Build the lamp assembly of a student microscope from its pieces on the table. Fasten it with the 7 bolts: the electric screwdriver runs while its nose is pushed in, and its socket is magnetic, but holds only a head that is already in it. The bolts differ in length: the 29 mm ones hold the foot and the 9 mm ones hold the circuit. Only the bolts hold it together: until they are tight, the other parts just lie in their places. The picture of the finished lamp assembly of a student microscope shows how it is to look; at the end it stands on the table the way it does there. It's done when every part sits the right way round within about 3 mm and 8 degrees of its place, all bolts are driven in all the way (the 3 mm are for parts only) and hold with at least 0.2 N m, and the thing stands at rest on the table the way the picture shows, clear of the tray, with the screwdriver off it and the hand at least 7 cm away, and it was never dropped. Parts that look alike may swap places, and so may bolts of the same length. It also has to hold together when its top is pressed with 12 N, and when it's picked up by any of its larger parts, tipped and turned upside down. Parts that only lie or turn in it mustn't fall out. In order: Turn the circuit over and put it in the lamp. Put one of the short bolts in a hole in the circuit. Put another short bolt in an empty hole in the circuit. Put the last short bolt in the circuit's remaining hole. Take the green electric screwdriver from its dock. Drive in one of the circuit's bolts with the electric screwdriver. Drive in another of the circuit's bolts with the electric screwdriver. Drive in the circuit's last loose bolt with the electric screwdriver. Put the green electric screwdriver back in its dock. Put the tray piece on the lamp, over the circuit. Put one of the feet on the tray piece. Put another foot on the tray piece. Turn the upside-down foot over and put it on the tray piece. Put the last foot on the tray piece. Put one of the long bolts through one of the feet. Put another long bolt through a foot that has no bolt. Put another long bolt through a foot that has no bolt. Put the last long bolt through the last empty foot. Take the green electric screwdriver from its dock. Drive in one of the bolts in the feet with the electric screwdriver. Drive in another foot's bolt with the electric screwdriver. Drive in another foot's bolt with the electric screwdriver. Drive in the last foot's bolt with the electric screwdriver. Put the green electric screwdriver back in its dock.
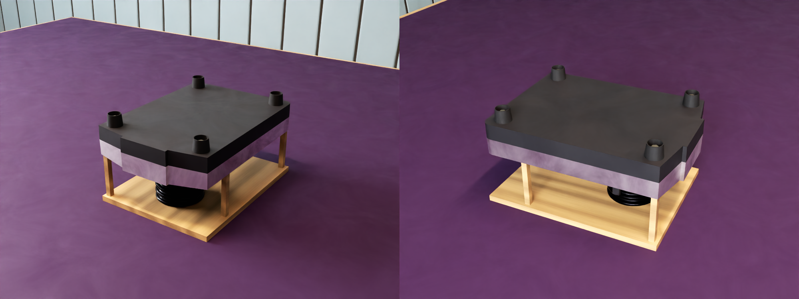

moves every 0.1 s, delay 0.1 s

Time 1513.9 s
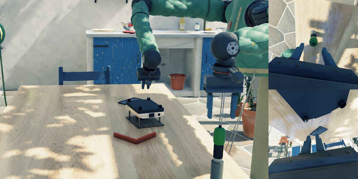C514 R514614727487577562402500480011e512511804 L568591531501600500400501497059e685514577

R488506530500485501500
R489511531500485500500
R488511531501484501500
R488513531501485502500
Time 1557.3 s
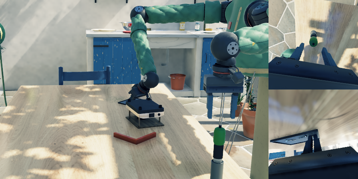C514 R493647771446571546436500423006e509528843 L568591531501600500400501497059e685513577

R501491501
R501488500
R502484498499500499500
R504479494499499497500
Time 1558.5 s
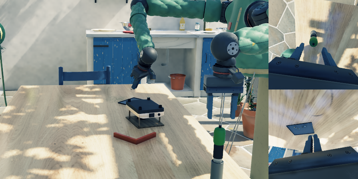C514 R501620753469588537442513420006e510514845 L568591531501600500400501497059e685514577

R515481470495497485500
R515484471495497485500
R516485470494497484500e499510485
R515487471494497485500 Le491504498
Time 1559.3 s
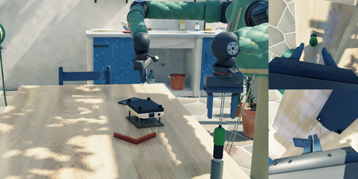C514 R514607725510598519458521412006e509520838 L568591530501600500400501497059e685513577

R516495470492497486500
R516498470492497486500e502526479
R516500470491497487500 Le491505498
R516502471491497487500e504530479
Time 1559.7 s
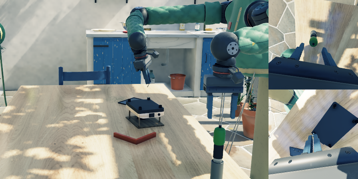C514 R519605711530595508467518407006e509530832 L568591531501600500400501497059e685513577

R515506472491497487500 Le492510498
R514508471490497487500e507533477
R516516471490498487500 Le491509498
R514515472490498488500e510537476
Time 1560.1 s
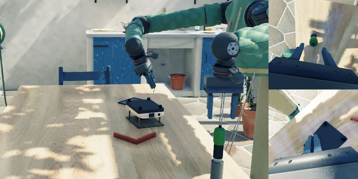C514 R526608697548588497475511404006e511543825 L568591531501600500400501497059e685513577

R513518476492498489500 Le491510498
R509513480493499492500
R508511487495499494500e509521483
R505505493497500497500 Le491505497
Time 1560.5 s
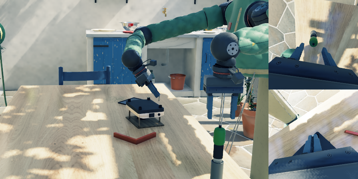C514 R530616686562578488479502402006e514558818 L568591531501600500400501497059e685514577

hold
hold
hold
hold
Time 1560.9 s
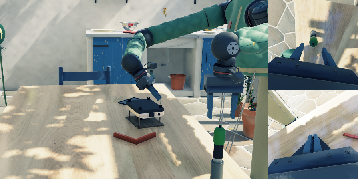C514 R531618684564576486479500402006e515560817 L568591531500600500400500497059e685513577

hold
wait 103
R501499501
R501500501
R501502501500501500500
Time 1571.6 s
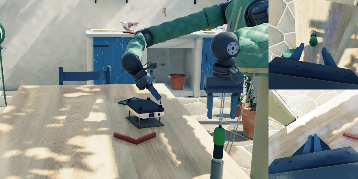C514 R531618684564576486479500402006e515560816 L568591531501600500400501497059e685513577

R501504501501502500500
R501504501
R501504501501501500500
R500503501501501500500
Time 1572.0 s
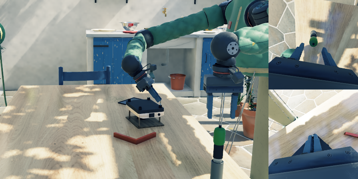C514 R531620684564576486477501403006e515561816 L568591531501600500400501497059e685513577

R500502501
R501501501
hold
hold
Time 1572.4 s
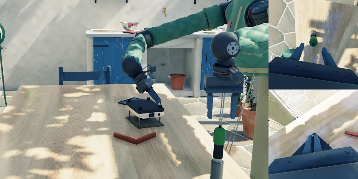C514 R531621684564576486476502403006e516562816 L568591531501600500400501497059e685513577

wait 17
R501499501
R501500501
R501502501
R501502501
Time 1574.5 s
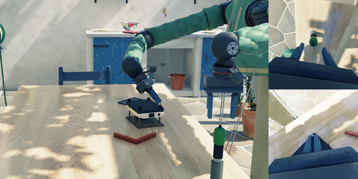C514 R531622683564576486476502403006e516562816 L568591531501600500400501497059e685513577

R501501501
hold
R501499501
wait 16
R501499501
R501500501
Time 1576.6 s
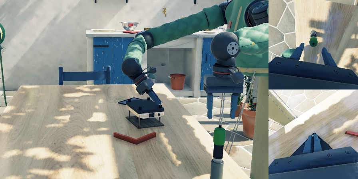C514 R531623683564576486476502403006e516563816 L568591531501600500400501497059e685513577

R502500501
R502500501
R501500502
R501500502
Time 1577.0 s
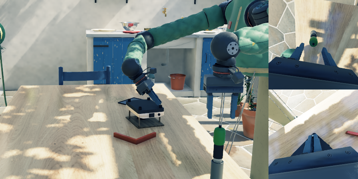C514 R531623683564576486476502403006e516563816 L568591531501600500400501497059e685513577

hold
R501499501500500500514
R501498501500500500507
hold
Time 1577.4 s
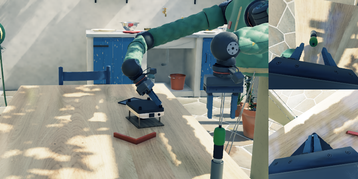C514 R531624684564576486476502403006e516563816 L568591531501600500400501497059e685513577

hold
hold
R500498501
R500496501
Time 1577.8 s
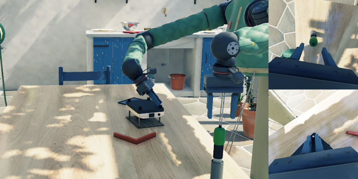C514 R532624684564576486476502403013e516563816 L568591531501600500400501497059e685513577

R499491501
R498487502
R497484502e498492493
R497484502
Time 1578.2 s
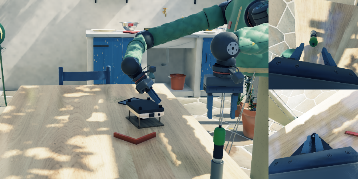C514 R531621684564576486476502403013e516562816 L568591531501600500400501497059e685513577

R498487502
R499490502
R500494501
hold
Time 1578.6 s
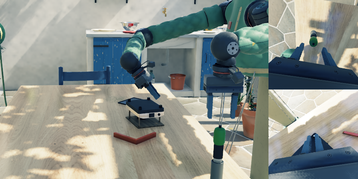C514 R529616684564576486476502403013e515559817 L568591531501600500400501497059e685514577

R501498501
hold
hold
hold
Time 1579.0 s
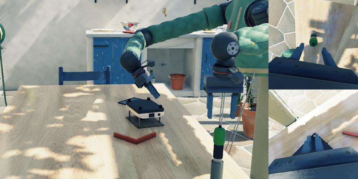C514 R529615684564576486476502403013e515559817 L568591531501600500400501497059e685514577

hold
hold
hold
hold
